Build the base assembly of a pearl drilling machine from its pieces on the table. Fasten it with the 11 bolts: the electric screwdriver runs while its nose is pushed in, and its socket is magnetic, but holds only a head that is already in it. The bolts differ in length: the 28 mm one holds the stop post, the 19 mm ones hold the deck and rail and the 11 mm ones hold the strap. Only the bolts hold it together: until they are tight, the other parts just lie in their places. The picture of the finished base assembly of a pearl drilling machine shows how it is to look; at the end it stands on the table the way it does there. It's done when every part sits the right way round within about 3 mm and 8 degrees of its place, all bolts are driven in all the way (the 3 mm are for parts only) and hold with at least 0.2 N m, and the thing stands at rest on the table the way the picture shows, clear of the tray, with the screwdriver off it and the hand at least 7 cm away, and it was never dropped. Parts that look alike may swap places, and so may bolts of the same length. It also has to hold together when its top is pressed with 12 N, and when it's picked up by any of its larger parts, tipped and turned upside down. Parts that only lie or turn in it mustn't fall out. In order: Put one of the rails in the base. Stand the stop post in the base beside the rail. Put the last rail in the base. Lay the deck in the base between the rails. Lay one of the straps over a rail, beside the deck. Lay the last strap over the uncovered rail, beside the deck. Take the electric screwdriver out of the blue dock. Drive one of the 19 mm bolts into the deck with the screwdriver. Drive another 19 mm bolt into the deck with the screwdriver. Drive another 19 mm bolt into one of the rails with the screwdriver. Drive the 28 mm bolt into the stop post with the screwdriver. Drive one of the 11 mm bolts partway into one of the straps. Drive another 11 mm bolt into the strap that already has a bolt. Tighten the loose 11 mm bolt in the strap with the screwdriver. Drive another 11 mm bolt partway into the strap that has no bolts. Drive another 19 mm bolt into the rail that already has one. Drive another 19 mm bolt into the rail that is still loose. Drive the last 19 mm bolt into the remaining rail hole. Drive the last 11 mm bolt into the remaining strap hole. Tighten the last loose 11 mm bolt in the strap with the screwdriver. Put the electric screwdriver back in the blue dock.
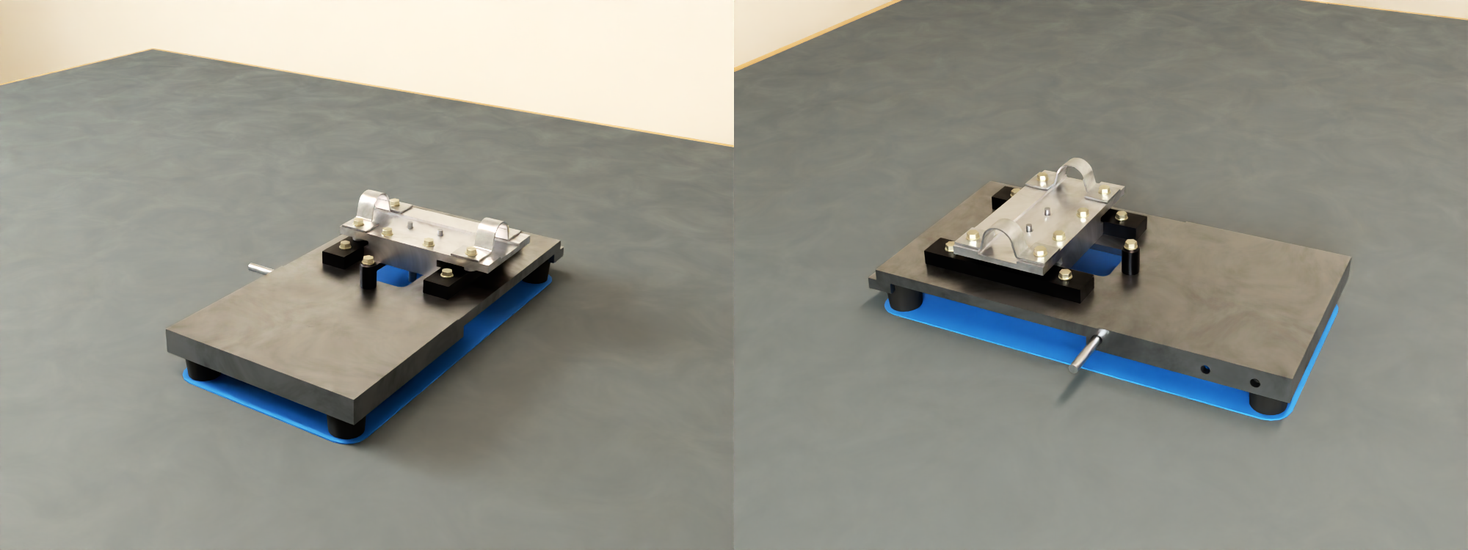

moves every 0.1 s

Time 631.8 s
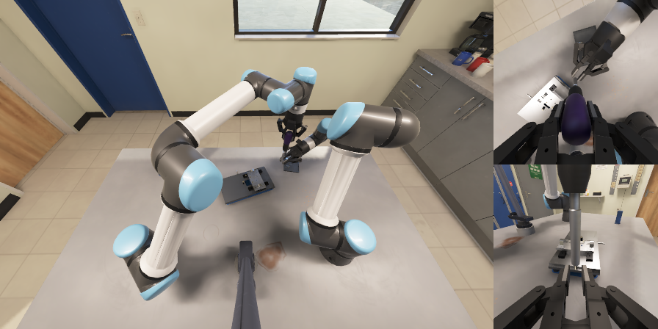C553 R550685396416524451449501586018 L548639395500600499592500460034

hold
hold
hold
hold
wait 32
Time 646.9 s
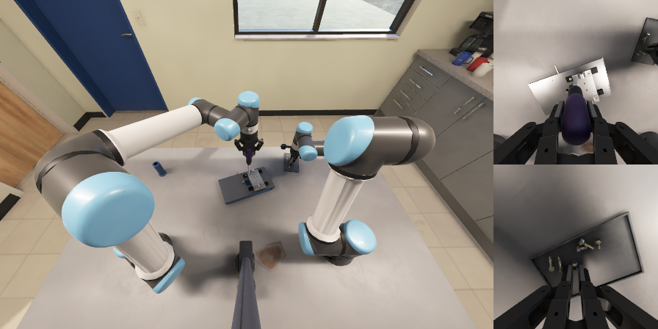C553 R570709409500600499557500582008 L500654383501600501600499501034

L499500500
hold
L500499499
hold
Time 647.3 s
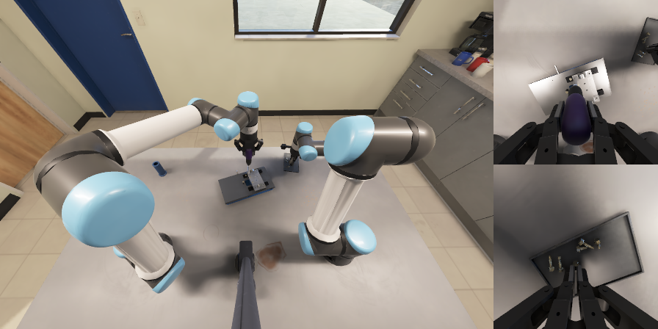C553 R570709409500600499557500583003 L500654383501600501600499501034

L501500500
hold
L500501501
L500502500
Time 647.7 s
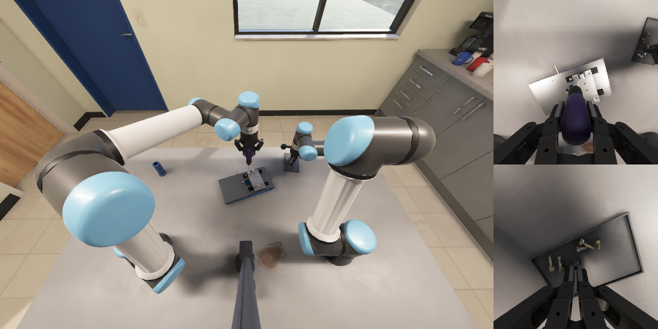C553 R570709409500600499557500582003 L500654383501600501600499501034

L500504500
L500505500500500500500
hold
hold
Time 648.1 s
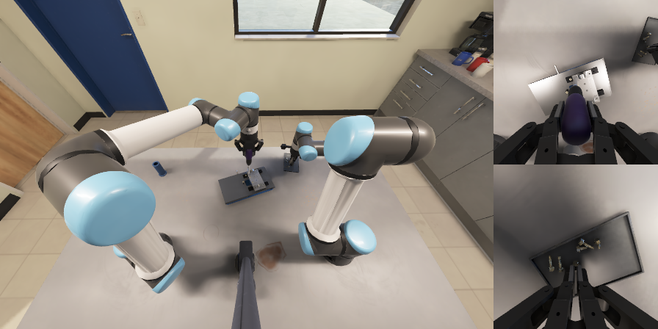C553 R570709409500600499557500583003 L500655383501600501600499501034

hold
hold
hold
hold
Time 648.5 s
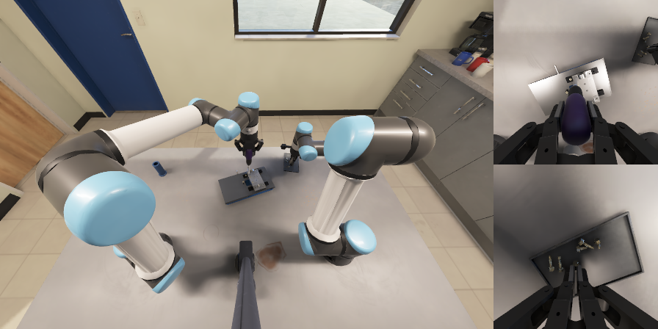C553 R570709409500600499557500583003 L500655383501600501600499501034

hold
hold
hold
hold
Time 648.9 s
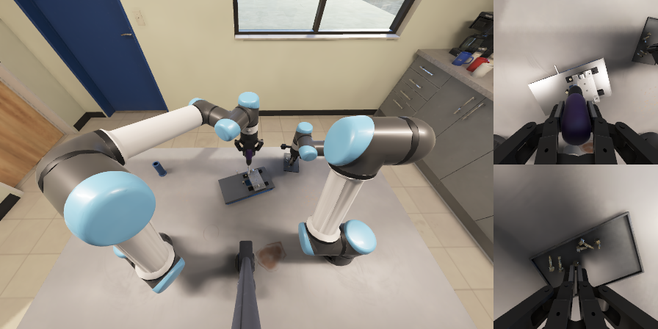C553 R570709409500600499557500582003 L500655383501600501600499501034

hold
hold
hold
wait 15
R500499500500499501500
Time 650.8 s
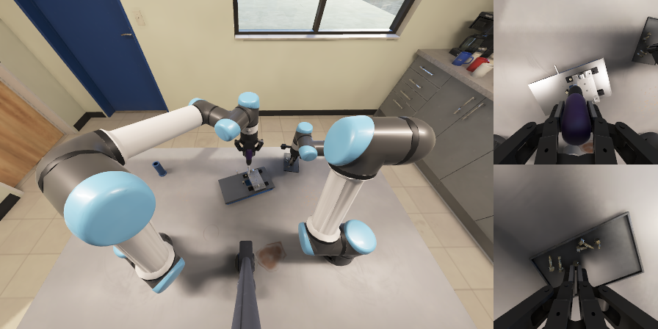C553 R570709409500600499557500582003 L500655383501600501600499501034

R499496499497494507500 L499499500
R499492499493487514500 L500493500
R498489500491481520500 L501486500
R498487499490478526500 L505478501
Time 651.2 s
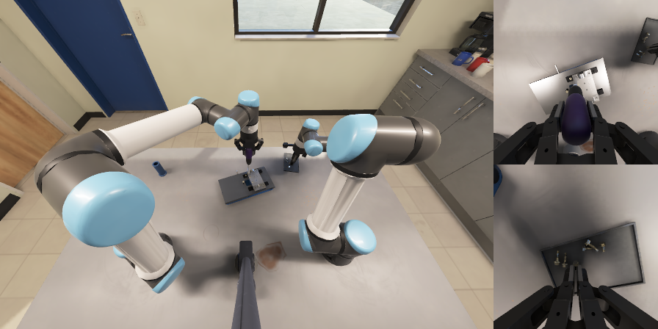C553 R569706409483598490540516590003 L500652383501600501600499501034

R497486498491478529500 L520479505
R495486497494479529500 L537484509
R494486495496479531500 L546487511
R493487494497481532500 L548487512
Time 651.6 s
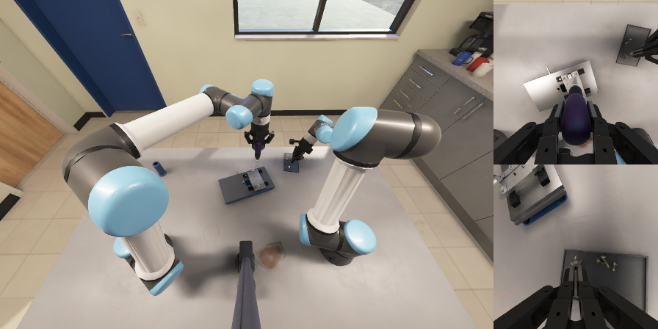C553 R567700407450582471497532595003 L514644387500600501600499501034

R493487495498483533500 L549487513500500500500
R493486495500484533500 L548488512
R493486494501486535500 L548488512
R490486492502488535500 L545489512
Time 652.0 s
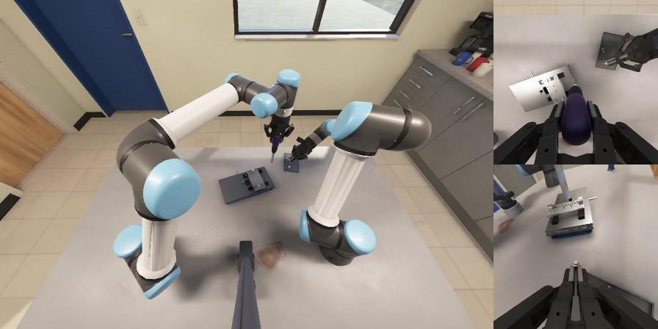C553 R564693405426551457462520590003 L536639392500600501600500501034

R480487487502491531500 L536494509
R468489481502494525500 L526499506
R469493481501497514500 L513500503
R477496485500499506500
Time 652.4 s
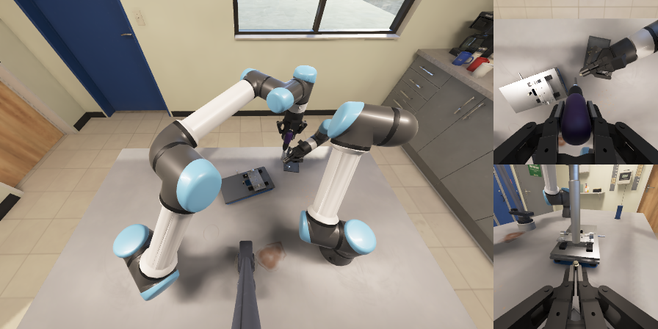C553 R553689398417525451449502586003 L547638395500600501600500501034

R487498492 L500499501
R495499498
hold
hold
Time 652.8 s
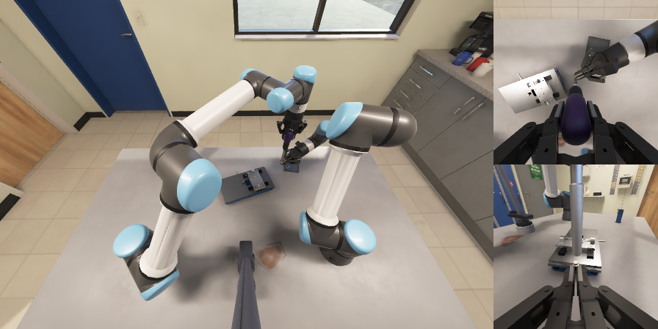C553 R549688396416523450449501586003 L547638395500600501600500501034

hold
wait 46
R500499500 L500499500499501500500
R500497501 L500500500499502500500
R501495502 L500501500500503500500
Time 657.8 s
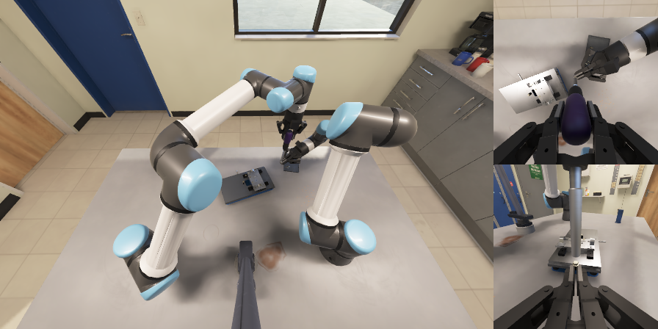C553 R550687396416523450449501586003 L547638395500600500600500499034

R501495501 L501501500500503500500
R500496501 L501501500500502500500
R500497500 L500501500
R500498500 L500500500
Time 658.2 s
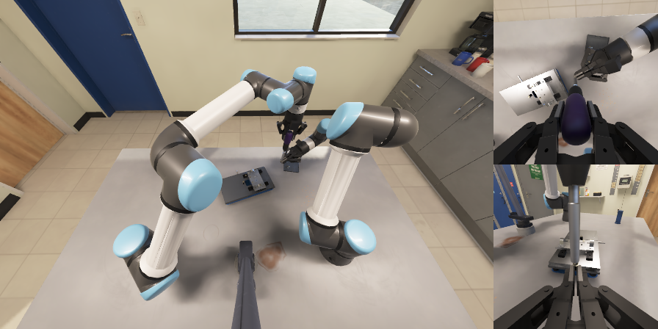C553 R550686396416523450449501586003 L547639395500600500600500497034

R500498500
hold
R500498500
hold
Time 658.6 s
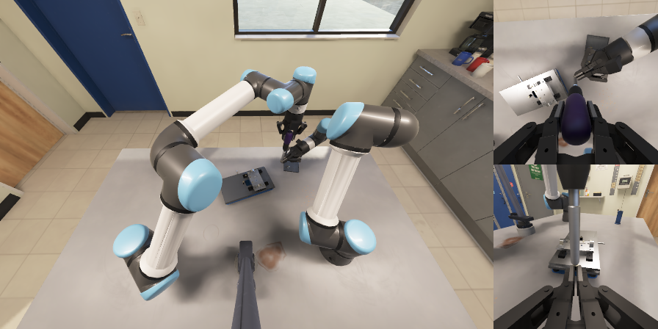C553 R550685396416523450449501586003 L547639395500600500600500497034

R500499501
L500500499500499500500
R499500500 L500500499500496500500
R499500499
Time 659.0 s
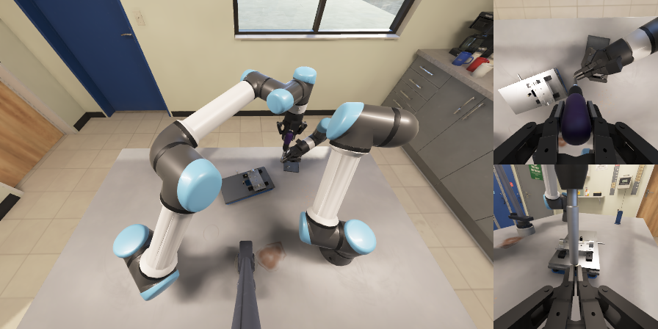C553 R549685396416523450449501586003 L548639395500600500600500500034

R500499498 L500500500500502500500
L500500500500506500500
R502499500 L500500501500507500500
hold
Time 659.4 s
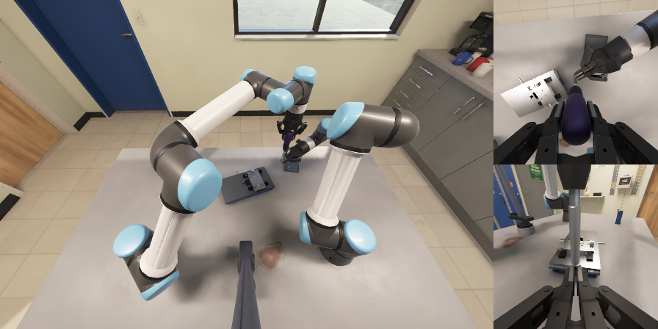C553 R550685396416523450449501586003 L548639395501600500600499492034

R501500501 L499501500500498500500
L499499499501493501500
R500500501 L500498499500491501500
R499500501
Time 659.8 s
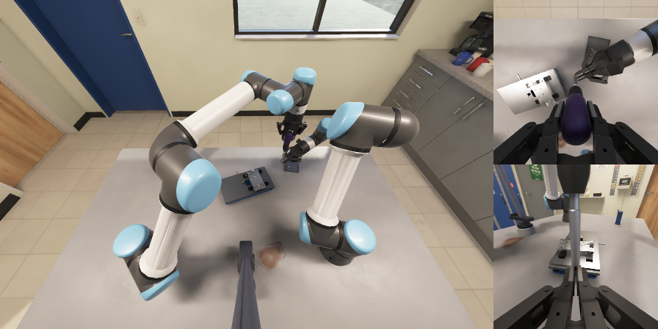C553 R550685396416523450449501586003 L548639395500600501600500502034

R499499500 L499499500499503501500
L500499500500510500500
R500499500 L500499500500513500500
R500498500
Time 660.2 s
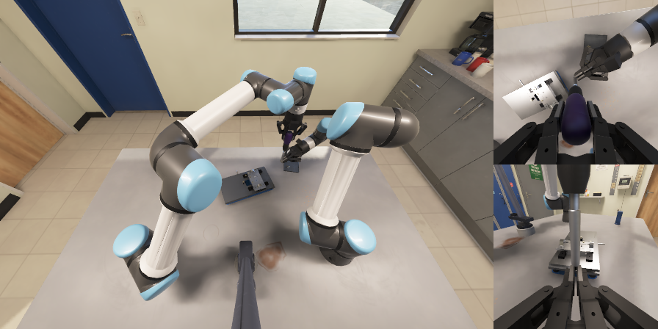C553 R550684396416523450449501586003 L547639395500600500599500488034

L500500500499495500500
L500500500500488500500
L500501500500487500500
hold
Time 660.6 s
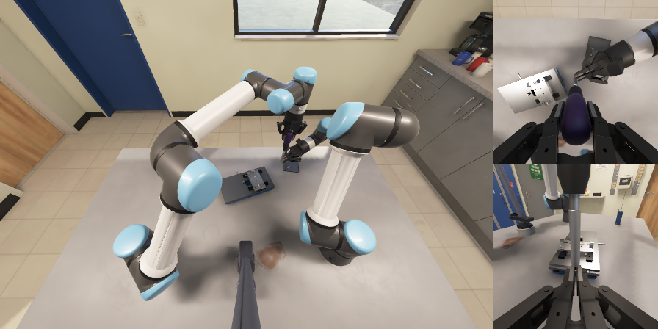C553 R550684396417524450449501586003 L547639395500600500600500503034

L500500500500503500500
R501500500 L500500500500507500500
hold
R500500500
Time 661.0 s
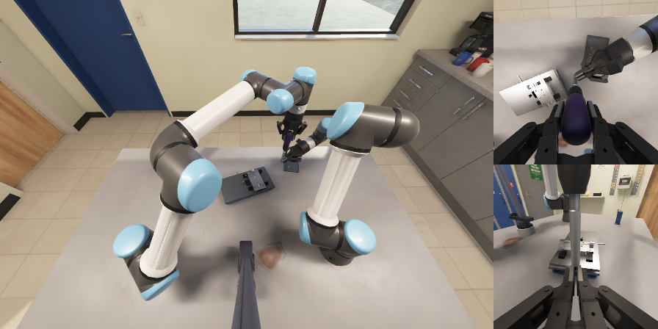C553 R550684396416523450449501586003 L548639395500600500600500497034

hold
hold
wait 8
R500500500500500500514
R500500500500500500512
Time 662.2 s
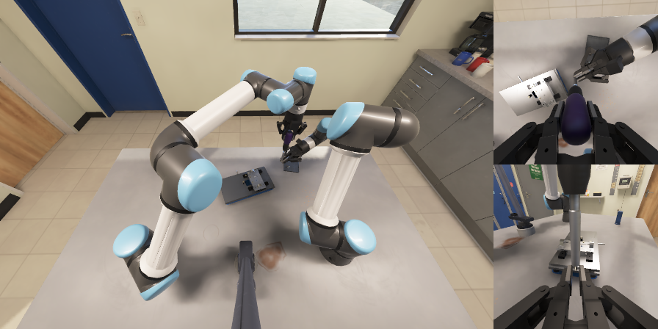C553 R550684396416523450449501586022 L547639395500600500600500497034

hold
hold
hold
hold
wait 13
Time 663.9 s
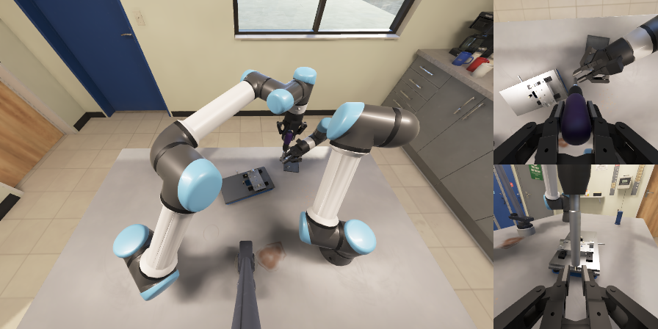C553 R550684396416523450449501586018 L547639395500600500600500497034

hold
hold
hold
hold
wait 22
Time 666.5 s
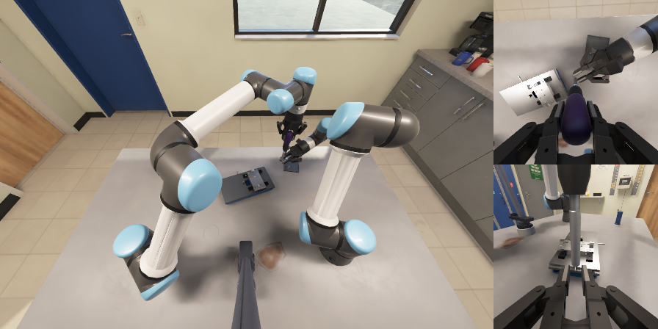C553 R550684396416523450449501586018 L547639395500600500600500497034

hold
hold
hold
hold
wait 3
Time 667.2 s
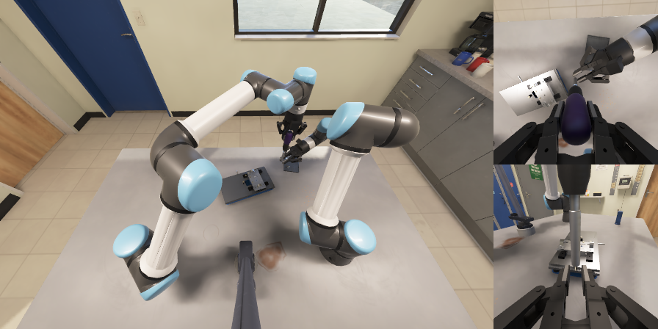C553 R550684396416523450449501586018 L547639395500600500600500497034

R505501503500500493500
R512502507499501484500
R518503511498502476500
R521504513498503470495
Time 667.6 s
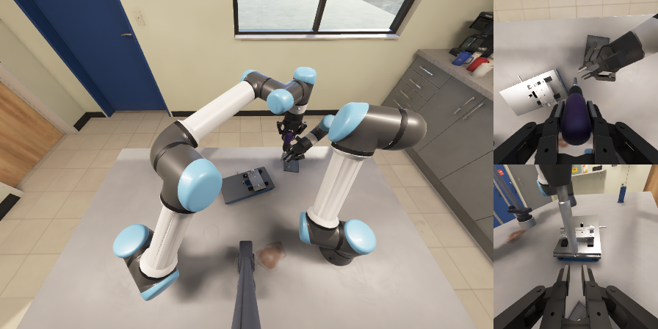C553 R556686400425544451453517587018 L547639395500600500600500497034

R519507516499505468500 L492501498
R514511519500506468500 L481503495
R510514521501508468500 L470504494500499499500
R508515522502509468500 L462505492
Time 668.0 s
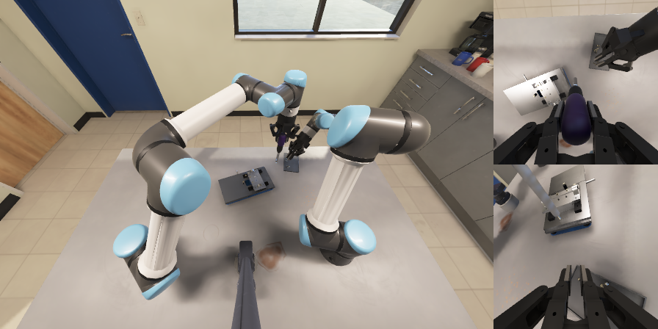C553 R562691408448574457475535590013 L538641393501600500600499498034

R507516522504510468500 L458506491500498500500
R507517522506511469500 L457506491
R507517522507512470500 L459505491500499500500
R507517521508512472500 L462505492500499500500
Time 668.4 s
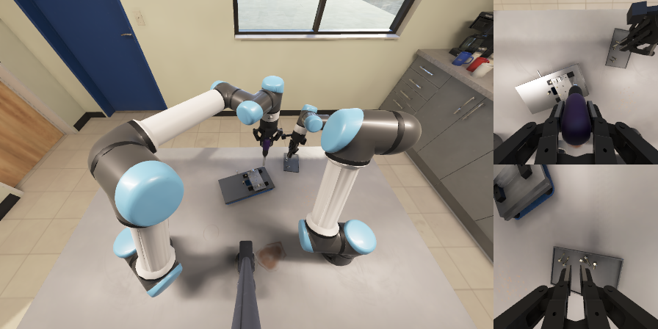C553 R565698418481593468506533594013 L519644389502600500600498500034

R505518516508509478500 L471506494500498500500
R503519509506505487500 L481508497
R501514504503502494500 L491507498
hold
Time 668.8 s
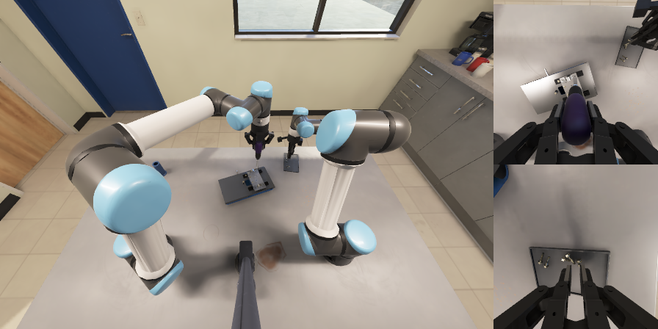C553 R566705421495597475518525595013 L512648388502600500600498501034

R500501500501500499500 L500499500
hold
hold
hold
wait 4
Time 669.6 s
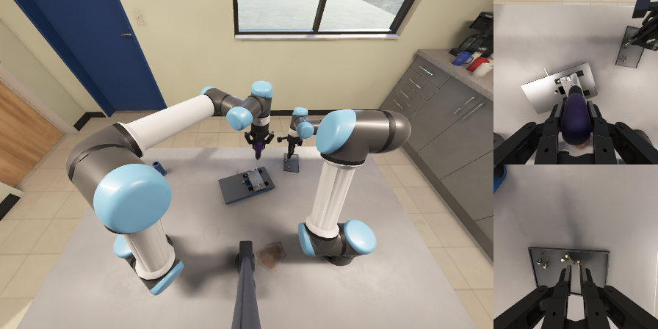C553 R566705421495597476518524595013 L512647388501600500600499501034

hold
hold
hold
hold
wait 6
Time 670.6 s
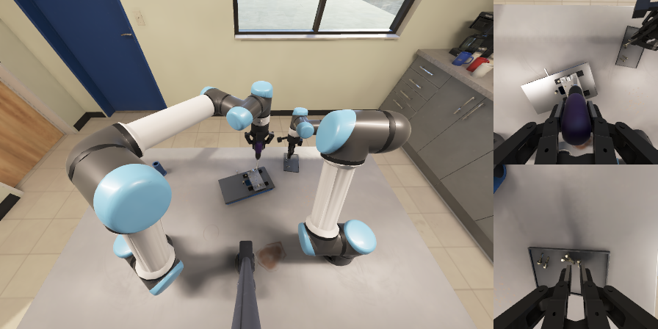C553 R566705421495597476518524595013 L512647388501600500600499501034

hold
hold
hold
hold
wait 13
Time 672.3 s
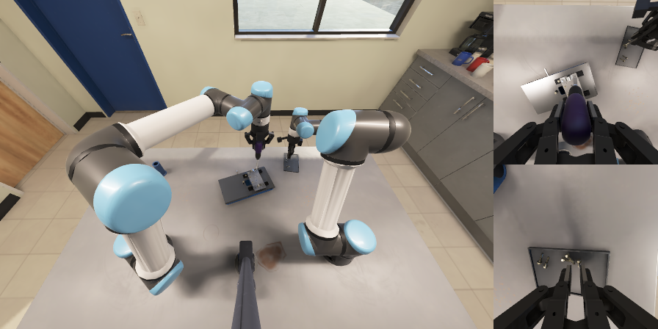C553 R566705421495597476518524595013 L512647388501600500600499501034

hold
hold
hold
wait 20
R500501501 L500500500
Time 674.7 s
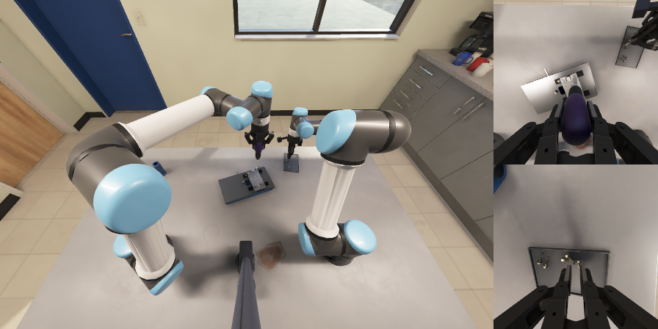C553 R566705421495597476518524595013 L512647388501600500600499501034

R500504501500501500500 L500504500
R500507501 L499507500
R500506501 L499508500
R500504500 L500505500
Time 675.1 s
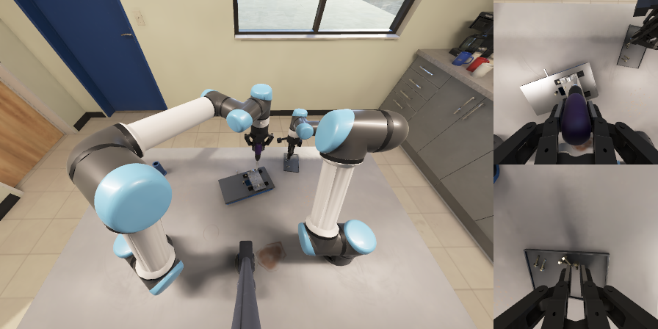C553 R566707422495597476519525595013 L512650388501600500600499501034

R500503500 L500503500
R500503500 L500501500
R500502500 L500501500
R500502500 L500501500
